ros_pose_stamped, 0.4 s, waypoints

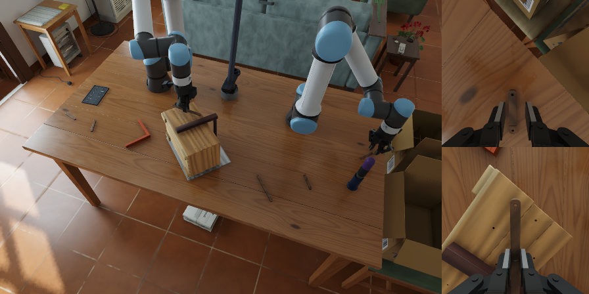R 388 -79 243, 0 0 -100, -100 7 0, 11. L 168 793 53, 1 1 -100, 70 71 1, 26. Camera 1204 375 1169, -57 -20 -80, -34 94 0
right_pose: {position: {x: 0.3884, y: -0.0786, z: 0.2430}, orientation: {x: -0.683, y: 0.730, z: 0.001, w: 0.001}}
right_gripper: {position: 0.0109}
left_pose: {position: {x: 0.1681, y: 0.7928, z: 0.0527}, orientation: {x: 0.380, y: 0.925, z: 0.006, w: 0.003}}
left_gripper: {position: 0.0261}

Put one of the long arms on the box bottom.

right_pose: {position: {x: 0.3874, y: -0.0790, z: 0.2409}, orientation: {x: -0.683, y: 0.730, z: 0.002, w: 0.001}}
right_gripper: {position: 0.0001}
left_pose: {position: {x: 0.1677, y: 0.7928, z: 0.0527}, orientation: {x: 0.380, y: 0.925, z: 0.008, w: 0.002}}
